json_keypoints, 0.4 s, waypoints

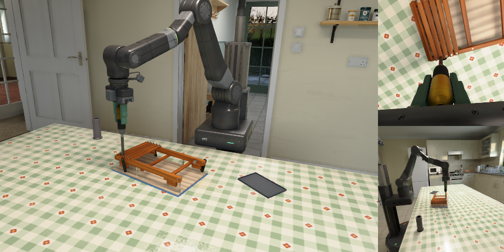R 575 -278 212, -1 0 -100, 40 92 0, 29. Base. Camera 1383 274 504, -90 -32 -31, -34 94 3
{"arm": {"points": [576.3, -277.7, 331.7, 565.5, -300.5, 211.8, 585.3, -255.4, 211.6]}, "base": [0.0, 0.0, 0.000]}

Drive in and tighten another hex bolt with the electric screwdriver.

{"arm": {"points": [575.9, -277.9, 328.7, 567.4, -295.6, 208.7, 583.4, -259.7, 208.7]}, "base": [0.0, -0.1, 0.000]}
